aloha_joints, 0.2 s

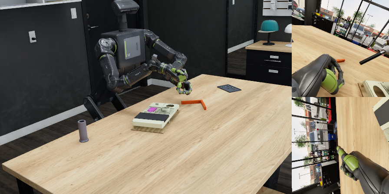R joints 46 25 -21 85 21 -43 148, 730 -227 266, 80 55 24, 55 -52 -66, 0, tips 65 95 80, 22 37 74, 5 32 69, -11 31 68, -28 42 73. L joints 59 12 -83 85 -4 -58 144, 603 -100 66, 46 -71 -53, -85 -52 -5, 0, tips 18 -39 106, 19 -52 108, 7 -44 67, -10 -41 60, -21 -40 54. Torso joints 338. Base. Camera 1712 -1724 731, -62 71 -32, 76 64 -6
[1.027, 0.208, -1.442, 1.488, -0.075, -1.007, 2.520, 0.00, 0.018, -0.039, 0.106, 0.019, -0.052, 0.108, 0.007, -0.044, 0.067, -0.010, -0.041, 0.060, -0.021, -0.040, 0.054, 0.797, 0.433, -0.370, 1.486, 0.365, -0.759, 2.583, 0.00, 0.065, 0.095, 0.080, 0.022, 0.037, 0.074, 0.005, 0.032, 0.069, -0.011, 0.031, 0.068, -0.028, 0.042, 0.073, 0.338, 0.000, 0.000, 0.000]

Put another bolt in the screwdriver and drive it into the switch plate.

[1.022, 0.209, -1.440, 1.487, -0.080, -1.002, 2.526, 0.00, 0.018, -0.041, 0.105, 0.020, -0.050, 0.107, 0.007, -0.044, 0.067, -0.010, -0.041, 0.060, -0.021, -0.040, 0.055, 0.740, 0.385, -0.362, 1.528, 0.262, -0.785, 2.623, 0.00, 0.064, 0.096, 0.080, 0.022, 0.039, 0.068, 0.005, 0.035, 0.063, -0.011, 0.033, 0.064, -0.028, 0.042, 0.072, 0.338, 0.000, 0.000, 0.000]
